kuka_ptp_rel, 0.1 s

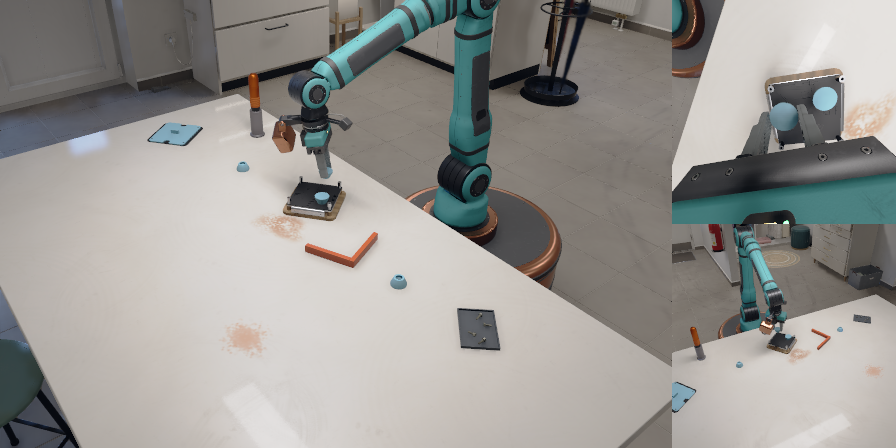R joints -18 1 111 7 76 40, 579 192 850, -16 7 -98, 42 91 0, 37. Base. Camera 948 1628 1691, -22 -79 -57, -96 27 0

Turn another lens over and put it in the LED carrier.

PTP_REL {A1 0.03, A2 0.30, A3 0.06, A4 0.85, A5 0.09, A6 0.78}
GRIP(31.3)
